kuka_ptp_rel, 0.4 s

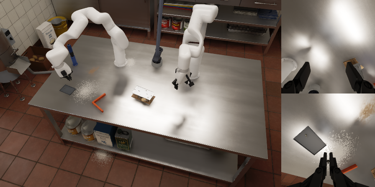R joints -36 20 0 106 2 66 102, 464 -616 889, -15 15 -98, -64 74 21, 6. L joints -3 -24 11 143 5 61 55, 400 271 971, 0 0 -100, 77 -64 0, 84. Camera 1519 353 2156, -62 -22 -76, -28 96 -4

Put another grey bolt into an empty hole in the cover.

R: PTP_REL {A1 -2.54, A2 -6.97, A3 4.11, A4 2.82, A5 4.50, A6 10.14, A7 -27.32}
R: GRIP(0.3)
